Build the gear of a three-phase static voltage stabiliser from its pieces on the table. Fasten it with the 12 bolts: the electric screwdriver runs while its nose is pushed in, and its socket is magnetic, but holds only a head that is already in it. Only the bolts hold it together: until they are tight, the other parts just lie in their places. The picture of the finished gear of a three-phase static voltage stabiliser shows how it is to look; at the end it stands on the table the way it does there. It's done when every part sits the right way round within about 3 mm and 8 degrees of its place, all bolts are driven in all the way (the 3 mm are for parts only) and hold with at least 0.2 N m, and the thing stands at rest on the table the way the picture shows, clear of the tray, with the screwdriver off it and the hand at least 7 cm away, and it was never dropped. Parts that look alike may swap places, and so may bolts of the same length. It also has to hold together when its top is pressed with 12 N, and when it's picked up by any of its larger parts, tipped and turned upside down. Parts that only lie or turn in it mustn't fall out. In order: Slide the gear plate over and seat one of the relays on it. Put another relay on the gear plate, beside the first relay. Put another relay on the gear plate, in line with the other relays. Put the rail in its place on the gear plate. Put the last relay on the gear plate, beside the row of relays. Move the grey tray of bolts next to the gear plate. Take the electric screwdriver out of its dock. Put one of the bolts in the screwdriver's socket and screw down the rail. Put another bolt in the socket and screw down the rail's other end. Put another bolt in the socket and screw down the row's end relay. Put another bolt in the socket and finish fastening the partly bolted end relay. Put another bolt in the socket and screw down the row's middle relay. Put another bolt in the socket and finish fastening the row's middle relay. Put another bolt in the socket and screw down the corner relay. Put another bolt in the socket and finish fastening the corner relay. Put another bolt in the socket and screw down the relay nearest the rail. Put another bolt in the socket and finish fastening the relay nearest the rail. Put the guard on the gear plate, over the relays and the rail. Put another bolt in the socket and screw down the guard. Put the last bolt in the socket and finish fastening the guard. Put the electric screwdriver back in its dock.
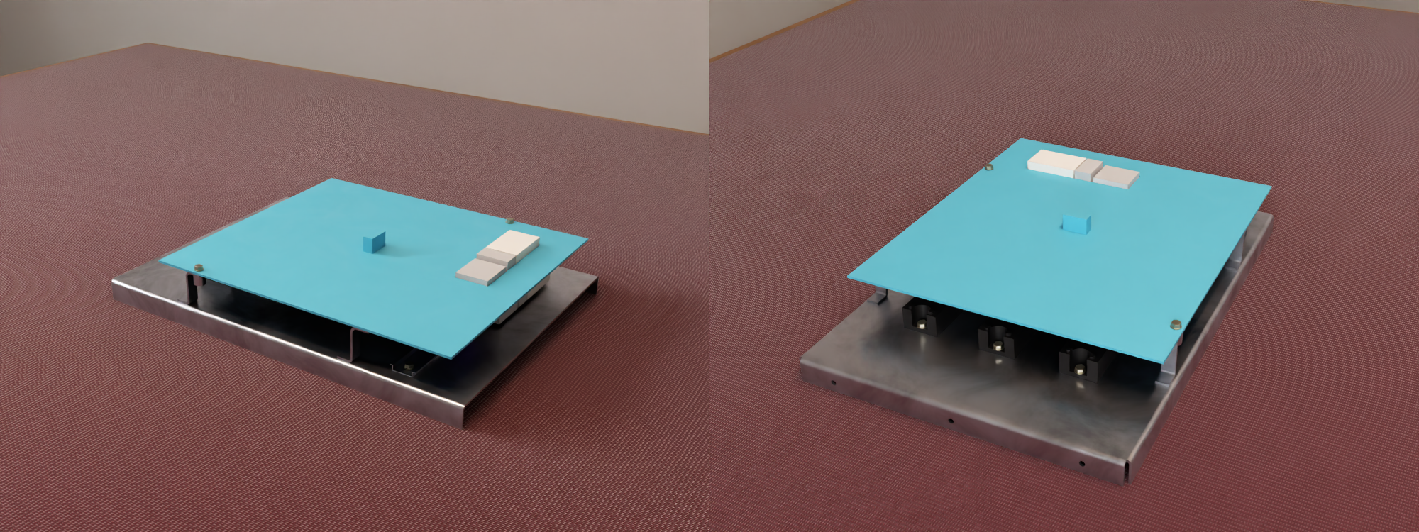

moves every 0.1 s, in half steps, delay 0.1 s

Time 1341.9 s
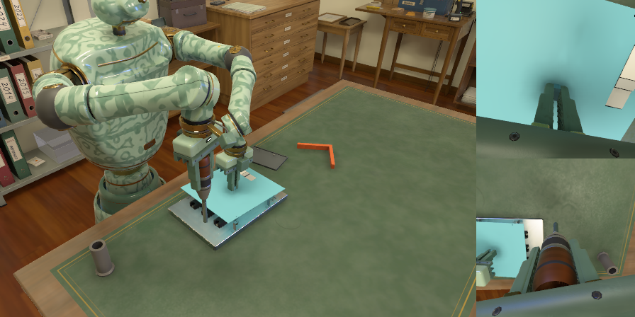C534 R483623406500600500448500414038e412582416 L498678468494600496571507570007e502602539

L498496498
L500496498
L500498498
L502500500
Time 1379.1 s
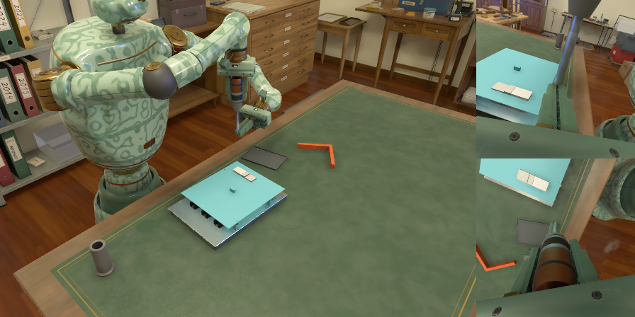C534 R501626517501600499401501517038e453589466 L501658517443519420418500558001e503630624

hold
hold
hold
hold
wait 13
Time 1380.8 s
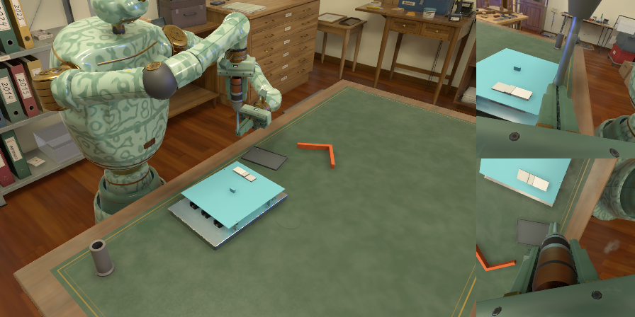C534 R501626517501600499401501517038e453589466 L501658517443519420418500558001e503630624

hold
hold
hold
hold
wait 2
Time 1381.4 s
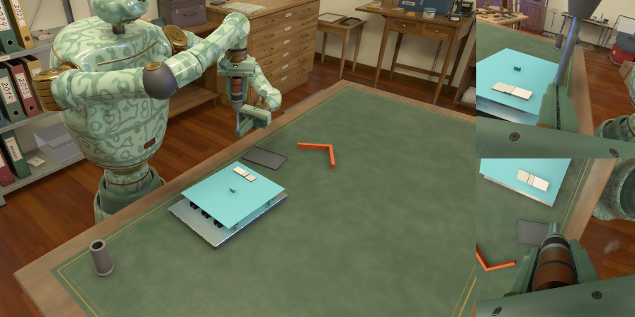C534 R501626517501600499401501517038e453589466 L501658517443519420418500558001e503630624

hold
hold
hold
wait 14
L500500502500500500515
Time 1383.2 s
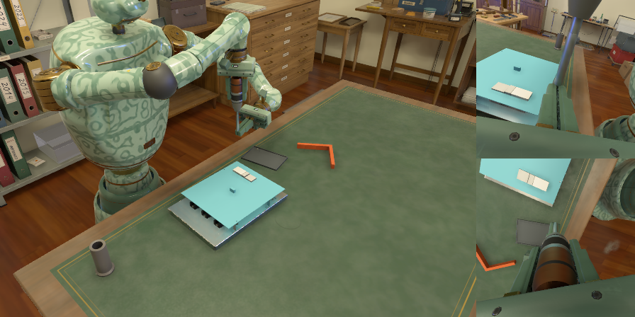C534 R501626517501600499401501517038e453589466 L501658517443519420418500558001e503630624

L500500502500500500510
L498498500
hold
L500500502
